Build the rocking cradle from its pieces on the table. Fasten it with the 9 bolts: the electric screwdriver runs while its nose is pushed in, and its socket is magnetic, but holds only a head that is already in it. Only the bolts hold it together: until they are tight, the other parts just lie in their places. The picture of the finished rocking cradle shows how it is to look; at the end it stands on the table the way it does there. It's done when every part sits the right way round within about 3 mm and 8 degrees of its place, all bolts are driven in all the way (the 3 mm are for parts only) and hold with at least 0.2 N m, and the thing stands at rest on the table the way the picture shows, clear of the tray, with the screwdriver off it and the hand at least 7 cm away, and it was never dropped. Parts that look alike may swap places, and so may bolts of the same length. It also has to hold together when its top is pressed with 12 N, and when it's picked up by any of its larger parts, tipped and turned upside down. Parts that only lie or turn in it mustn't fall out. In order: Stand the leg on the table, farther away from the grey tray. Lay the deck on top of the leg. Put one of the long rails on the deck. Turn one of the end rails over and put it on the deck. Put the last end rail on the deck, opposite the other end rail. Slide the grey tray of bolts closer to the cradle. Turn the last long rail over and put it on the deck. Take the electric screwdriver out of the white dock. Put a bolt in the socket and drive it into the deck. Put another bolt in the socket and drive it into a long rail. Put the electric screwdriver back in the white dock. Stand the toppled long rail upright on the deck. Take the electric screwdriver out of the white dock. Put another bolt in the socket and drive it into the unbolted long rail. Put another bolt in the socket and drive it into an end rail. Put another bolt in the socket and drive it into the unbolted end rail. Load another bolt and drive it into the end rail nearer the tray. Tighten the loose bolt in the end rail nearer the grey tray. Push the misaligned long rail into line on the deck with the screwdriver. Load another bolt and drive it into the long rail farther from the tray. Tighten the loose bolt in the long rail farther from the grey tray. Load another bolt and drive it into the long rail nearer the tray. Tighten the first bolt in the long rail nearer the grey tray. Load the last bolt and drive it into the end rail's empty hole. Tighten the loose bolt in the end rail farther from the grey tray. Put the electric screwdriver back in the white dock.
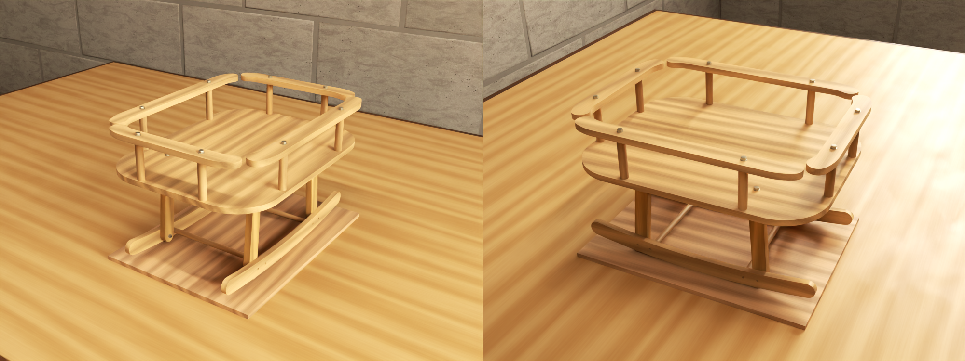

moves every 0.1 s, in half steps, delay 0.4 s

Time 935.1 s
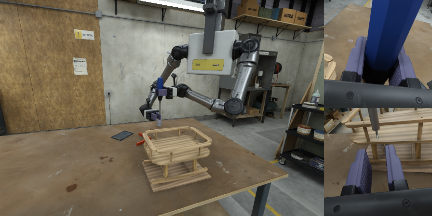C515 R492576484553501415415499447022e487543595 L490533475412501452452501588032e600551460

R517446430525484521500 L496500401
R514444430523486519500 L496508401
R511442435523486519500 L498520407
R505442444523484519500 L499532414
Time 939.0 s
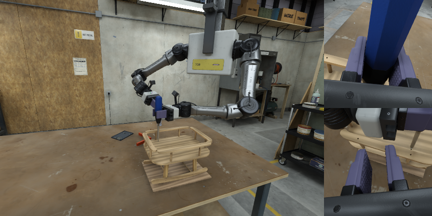C515 R494552459562550440431499428022e450517566 L489554431413501452452500587032e610547446

hold
hold
hold
hold
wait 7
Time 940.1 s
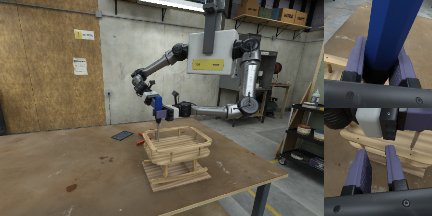C515 R494552459562550440431499428022e450517566 L489554431413501452452500587032e610547446

hold
hold
hold
hold
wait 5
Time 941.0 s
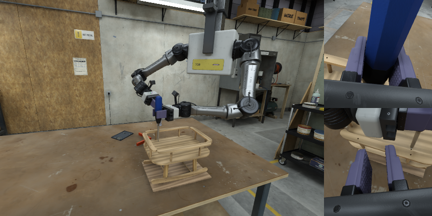C515 R494552459562550440431499428022e450517566 L489554431413501452452500587032e610547446

hold
hold
hold
hold
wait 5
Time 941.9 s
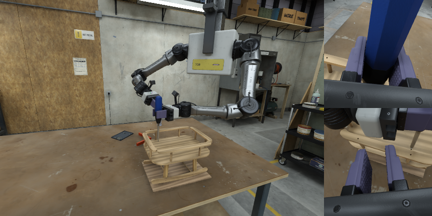C515 R494552459562550440431499428022e450517566 L489554431413501452452500587032e610547446

hold
hold
hold
hold
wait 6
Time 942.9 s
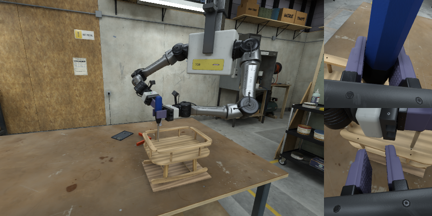C515 R494552459562550440431499428022e450517566 L489554431413501452452500587032e610547446

hold
hold
hold
hold
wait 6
